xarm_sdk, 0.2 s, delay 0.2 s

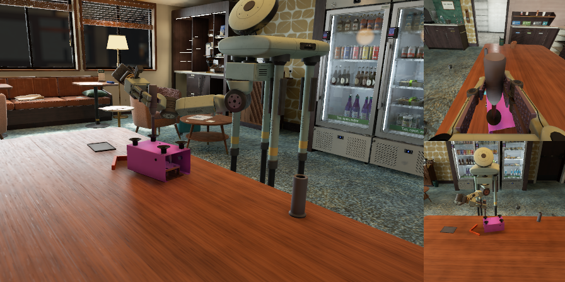R 714 53 266, -5 94 -34, 100 6 1, 31. Base. Camera 1324 1181 419, -61 -76 -24, -78 62 2
arm.set_servo_cartesian([714.5, 53.3, 265.8, 178.0, -70.3, 95.4])
arm.set_gripper_position(221)
base.move(0.0, 0.0, 0.0)

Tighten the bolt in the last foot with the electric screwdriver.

arm.set_servo_cartesian([715.0, 53.4, 261.3, 179.8, -69.7, 93.8])
arm.set_gripper_position(0)
base.move(-0.1, -0.2, 0.0)
